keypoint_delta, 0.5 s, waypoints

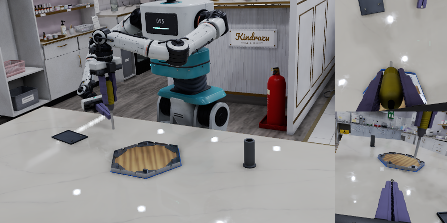R -318 653 1826, 57 23 -79, -81 0 -59, 2. L -273 508 1614, 0 100 -1, 67 1 74, 34. Base. Camera 721, -2 34 94, 100 7 0

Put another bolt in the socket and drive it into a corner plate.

R503501497496500496503500502 L480483608504500480496501524 B500500500
